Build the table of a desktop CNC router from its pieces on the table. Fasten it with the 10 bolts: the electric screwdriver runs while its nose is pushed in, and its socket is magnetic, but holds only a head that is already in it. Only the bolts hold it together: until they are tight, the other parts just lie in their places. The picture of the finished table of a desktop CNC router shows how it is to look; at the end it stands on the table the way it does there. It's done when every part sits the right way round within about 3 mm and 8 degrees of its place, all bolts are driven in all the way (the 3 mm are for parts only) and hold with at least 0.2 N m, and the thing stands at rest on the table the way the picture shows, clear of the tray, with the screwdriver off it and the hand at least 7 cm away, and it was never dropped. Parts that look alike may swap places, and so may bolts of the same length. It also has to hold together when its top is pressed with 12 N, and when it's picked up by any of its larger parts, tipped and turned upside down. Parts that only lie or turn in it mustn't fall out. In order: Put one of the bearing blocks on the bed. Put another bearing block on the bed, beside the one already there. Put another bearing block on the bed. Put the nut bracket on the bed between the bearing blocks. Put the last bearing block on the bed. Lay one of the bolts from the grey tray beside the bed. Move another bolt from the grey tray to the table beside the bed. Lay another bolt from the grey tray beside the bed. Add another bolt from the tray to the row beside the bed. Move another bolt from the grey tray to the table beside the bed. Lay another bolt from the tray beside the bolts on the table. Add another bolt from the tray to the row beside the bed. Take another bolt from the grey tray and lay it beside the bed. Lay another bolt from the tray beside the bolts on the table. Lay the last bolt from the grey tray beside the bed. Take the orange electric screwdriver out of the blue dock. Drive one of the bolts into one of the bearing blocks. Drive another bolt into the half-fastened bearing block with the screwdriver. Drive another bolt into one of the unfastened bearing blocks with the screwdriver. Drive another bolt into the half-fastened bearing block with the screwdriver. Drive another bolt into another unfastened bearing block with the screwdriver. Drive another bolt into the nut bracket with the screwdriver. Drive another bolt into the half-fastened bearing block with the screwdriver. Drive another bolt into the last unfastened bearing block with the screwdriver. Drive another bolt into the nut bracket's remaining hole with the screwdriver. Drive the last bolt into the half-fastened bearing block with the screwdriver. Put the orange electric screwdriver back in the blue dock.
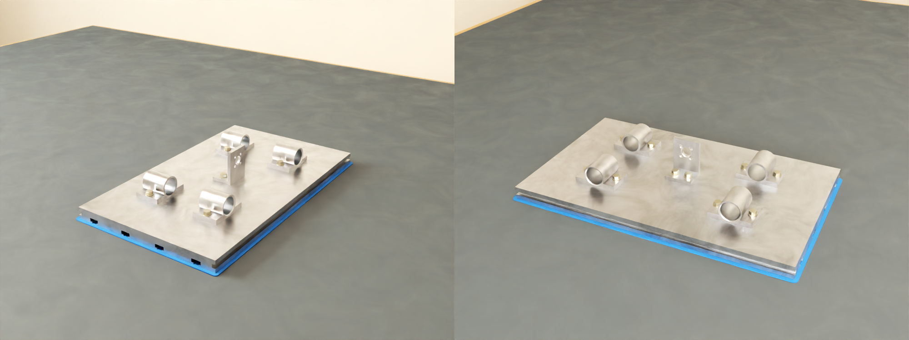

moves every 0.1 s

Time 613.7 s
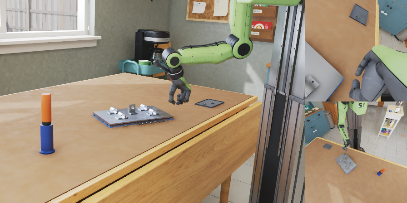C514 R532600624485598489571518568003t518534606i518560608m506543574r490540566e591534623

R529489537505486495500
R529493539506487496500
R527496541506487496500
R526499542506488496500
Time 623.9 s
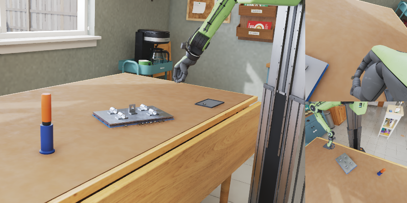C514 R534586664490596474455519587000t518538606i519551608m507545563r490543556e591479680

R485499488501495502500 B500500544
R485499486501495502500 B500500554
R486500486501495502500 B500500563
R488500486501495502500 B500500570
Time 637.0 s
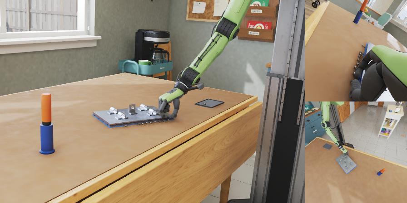C514 R522615619490598481417481448002t518533606i519557608m507545565r490542558e588520672

R505489504497493505500t500500501m500499507r500499506
R508490508497491506500r500499505
R512489512496490507500m500500502r500500503
R519489524495489506500m500500502r500500502
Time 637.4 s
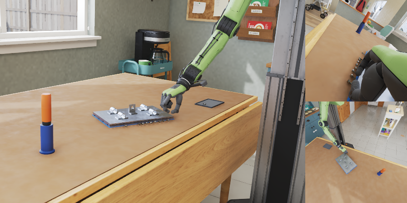C514 R525610622485595475426472439004t518533607i518561608m507543572r490540564e589517679

R524489535495489504500
R527492542497492500500m500500502
R527496545498495497500
R525499546500498494500
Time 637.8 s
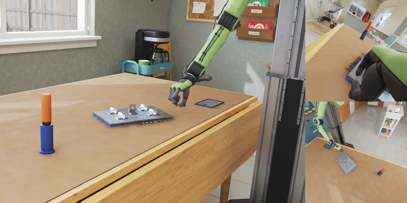C514 R536607639487594468434468432004t518533607i518561608m507543574r490540566e592510692

R523500547501500492500
R522501547502502491500
R522502547503504491500
R521502546504505490500
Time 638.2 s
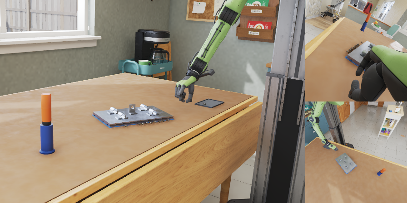C514 R545607660498596471429478433004t518533607i518561608m507543574r490540566e594503701

R521501546504506490500
R520501546504506491500
R521501545505507491500
R522503543505507492500
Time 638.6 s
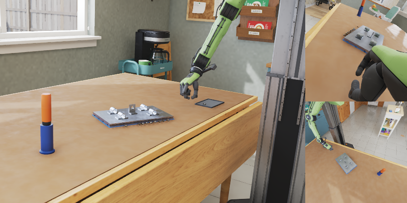C514 R554608680509597478421493439004t518533607i518561608m507543574r490540566e596498707

R522504540505507493500
R523505536504506495500
R524506530503505496500
R524507520
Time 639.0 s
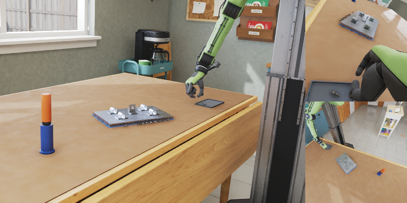C514 R563610696515597482416503446004t518533607i518561608m507543574r490540566e600497709

R524508511501500500500
R522508503500498502500
R519508497499498502500
R511504497
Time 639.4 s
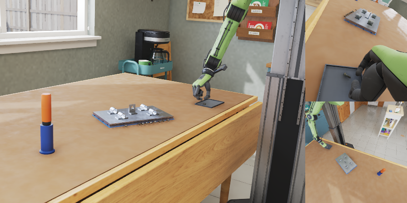C514 R572614699514597482416502446004t518533607i518561608m507543574r490540566e604500706

hold
hold
hold
hold
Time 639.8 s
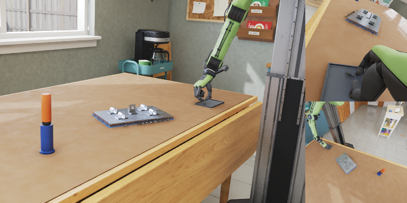C514 R573614699514597482416502445004t518533607i518561608m507543574r490540566e605501706

R500500499
hold
hold
R500500500
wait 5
R499502496
R497504490500500501500
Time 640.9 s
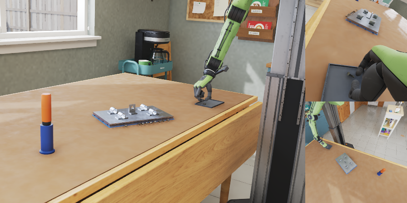C514 R573614698513597482416501445004t518533607i518561608m507543574r490540566e605501706

R497506487
R499507490
R500506495500500501500
R500505499
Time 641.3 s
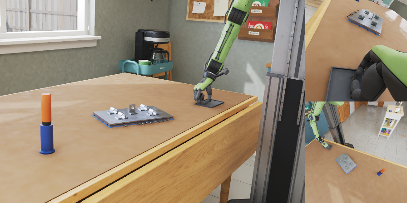C514 R572617694512598482416500446004t518533607i518561608m507543574r490540566e605503703

R500504500500501500500
R500503500501501500500
R500502500
hold
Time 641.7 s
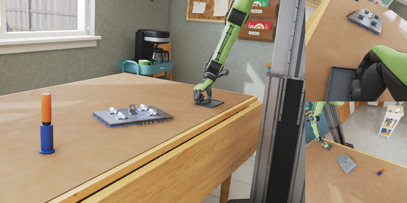C514 R572618694511598482416499446004t518533607i518560607m507543574r490540566e605505702

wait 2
Ri499501502
Rt499501500
hold
Rt499505500i500497501
Rt500504500i500496501
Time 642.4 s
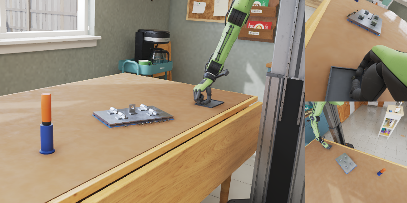C514 R572618694510598482416499446001t517535606i518559607m507543574r490540566e605505701

hold
Rt500502500i500496501
Rt500502500i500496501
hold
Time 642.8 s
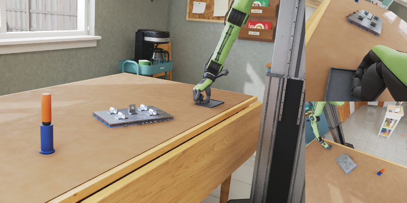C514 R571618694510598481416498446000t517538607i519556608m507543574r490540566e604505701

Rt500504500i500495500
Rt500504500
Rt500501499i500499499
Rt501502498i501496498m500500498r500500499
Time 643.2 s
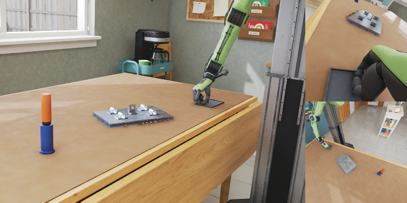C514 R571618693510598481416498446000t517541607i519555608m507543574r490540566e604505701

R505501502m500500497r500500497
R504499502501500498500t501503498i501495498
R504495502m500500497r500500497
R503491501500499498500m500500497r500500497
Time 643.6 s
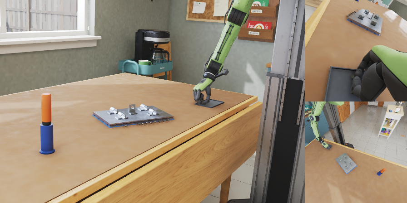C514 R572617694512598482416500446000t518540606i519554608m507543571r490541563e605504703

R502490500499499498500m500500497
Rm500500497r500500497
Rm500500497r500501497
Rm500500497
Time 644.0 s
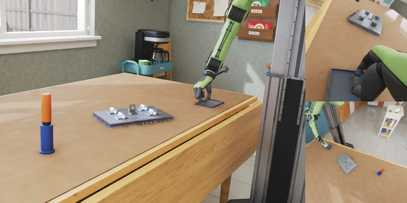C514 R572615694513597482416501445000t518540606i519554608m507544567r490541559e605501706

Rm500500497r500501498
Rr500501498
R500500499m500501498
Rr500501499
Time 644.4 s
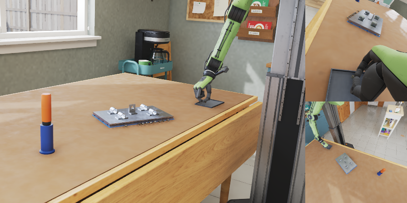C514 R572615694513597481416501445000t518540606i519554608m507544563r490542556e605501706

R499499499500499500500m500501499
R497498498500498501500
R493496495500496502500
R490494491500494503500
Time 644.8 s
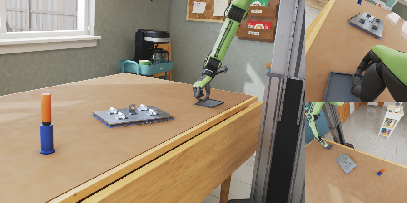C514 R570613692512598482419499442000t518540606i519554608m507545563r490543556e605500706

R486493487500493504500
R483493479499492505500
R481493471497492506500
R480493464496494506500
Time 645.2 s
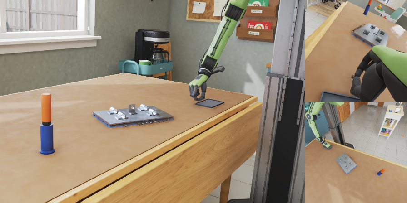C514 R564611684507598481425493434000t518540606i519554608m507545563r490543556e602499707

R480495459496496505500t500503498
R480497454496498504500
R480499452495500504500
R480501451495502503500
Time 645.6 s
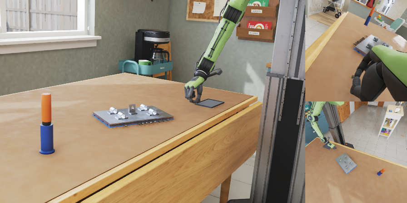C514 R556609664502597475428483432000t518540606i519554608m507545563r490543556e599502704

R479502452496504502500
R477502454497505502500
R476502455497505502500
R475501456498505501500
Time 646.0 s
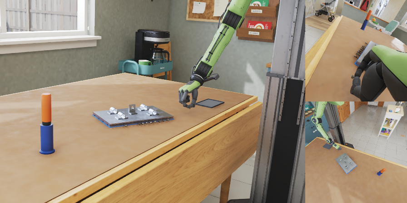C514 R545610641497595469424478439000t518540606i519554608m507545563r490543556e598509696

R474501459500506501500
R474503465501506500500
R475504470502506500500
R476506477503506500500
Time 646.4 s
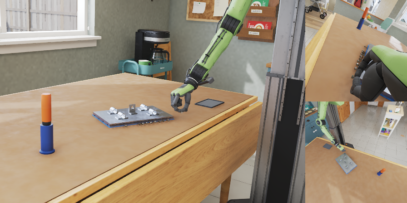C514 R535611627494596471419478445000t518540606i519554608m507545563r490543556e594515686

R477507482504505500500
R479507486505504500500
R482506490505504500500
R489503495504502500500
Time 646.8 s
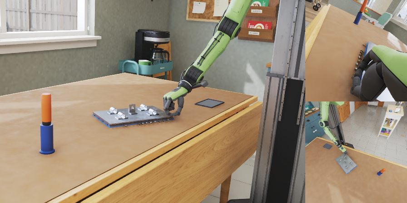C514 R527614621493597478416482449000t518540606i519554608m507545563r490543556e590519677

hold
hold
hold
hold
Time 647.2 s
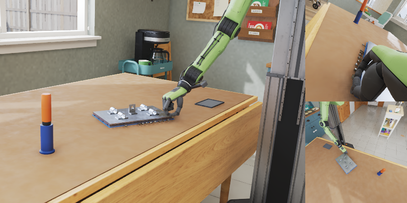C514 R527614621493598479416483449000t518540606i519554608m507545563r490543556e590519676

hold
hold
hold
R500501500
R500503500
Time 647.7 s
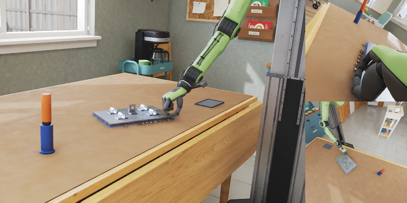C514 R527614621492597479416482449000t518540606i519554608m507545563r490543556e590519676

R500505500
R500505500500501500500
R500504500
R501504501
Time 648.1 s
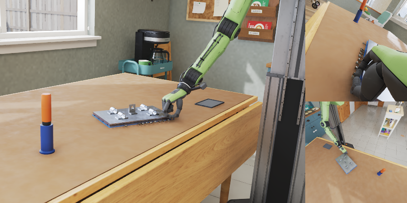C514 R526616622492597479416483449000t518540606i519554608m507545563r490543556e589520674

hold
R501502500
Rt500502499i500498499
Rt500499500i500501500
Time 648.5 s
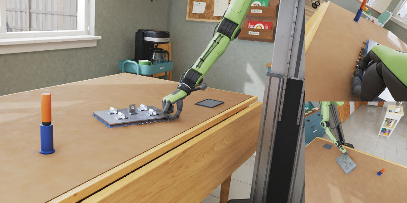C514 R527617622492598479415483449000t518540606i519554608m507545563r490543556e589520673

Rt500498500i500502500
Rt500497500i500503500
R500500500t500497500i500503500m500499503r500499503
Rt500497500m500499507r500498506
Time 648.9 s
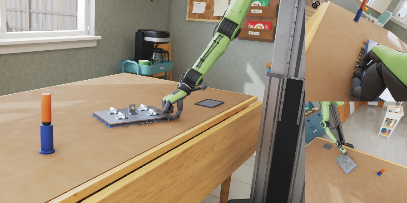C514 R527617622492597479415483449000t518537606i519557608m507544564r490542557e589520673

Rm499499509r500497507
Ri499501500r500499506
Rm500500504r500500504
Rm500500502
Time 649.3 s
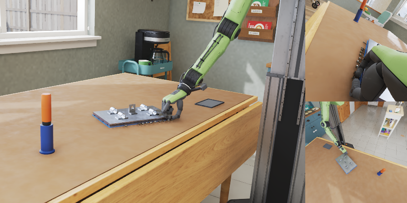C514 R527617622492597479416483449000t518535606i518559608m506543573r490541565e589520673

Rm500500502r500500502
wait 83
R500499500
R498493498498500500500
R495486495497501500500
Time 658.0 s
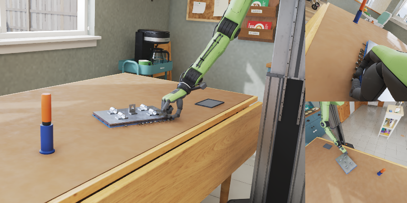C514 R526615621492597477415482450001t518535606i518559608m506543574r490540566e589520674

R490481491494502500500
R485477488491503500500
R480473484488504500500
R478470482486505499500
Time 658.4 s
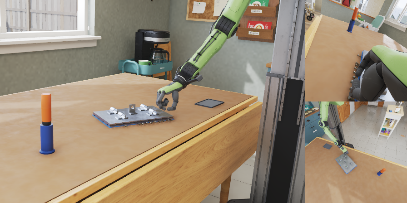C514 R519604614492593464413476457001t518535606i518559608m506543574r490540566e587518677

R477468483484505498500
R478468485484505497500
R478468488483505497500
R478470490483505496500
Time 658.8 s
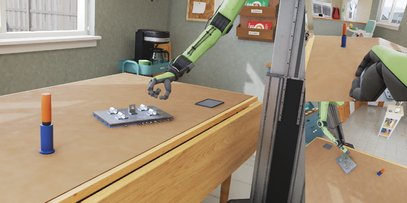C514 R510590607493582443409472471001t518535606i518559608m506543574r490540566e581515679

R478472493484505495500
R477473496484506494500
R475474498484506493500
R473475499485507493500
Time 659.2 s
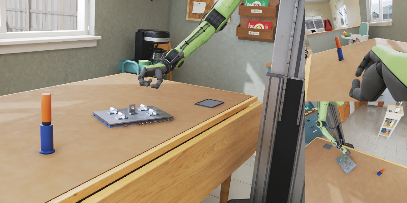C514 R500578605495567426404477485001t518535606i518559608m506543574r490540566e575512680

R470473498485507493500
R468471497485507493500
R465469495486507494500
R465469494487507495500
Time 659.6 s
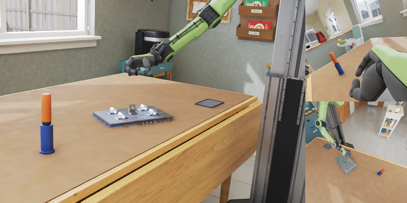C514 R486565602494551414401486499001t518535606i518559608m506543574r490540566e567508678

R466468492487506496500
R468468491488505497500
R471471492490505498500
R475473493492504499500
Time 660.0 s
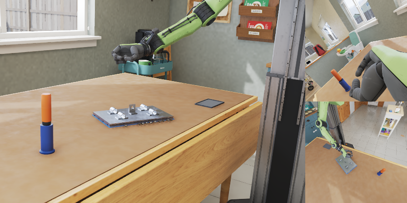C514 R473551599489537408401491508001t518535606i518559608m506543574r490540566e560505674

R479475493493503499500
R483477493494503499500
R486480494495503499500
R488484495495502500500
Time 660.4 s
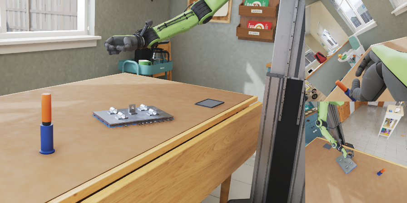C514 R467541596486529405401494512001t518535606i518559608m506543574r490540566e556503671

R492490497497501500500
hold
hold
hold
hold
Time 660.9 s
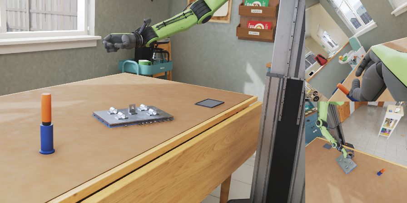C514 R465539595486527405401494513001t518535606i518559608m506543574r490540566e555503670

hold
B505500500
B514500500
B526500500
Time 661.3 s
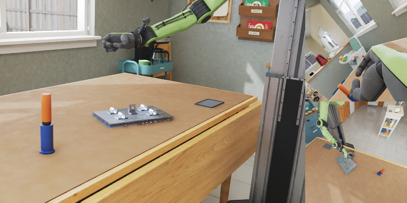C514 R464539593486527405401494513001t518535606i518559608m506543574r490540566e554503668

R498502496 B538500500
B548500500
B556500500
B561500500
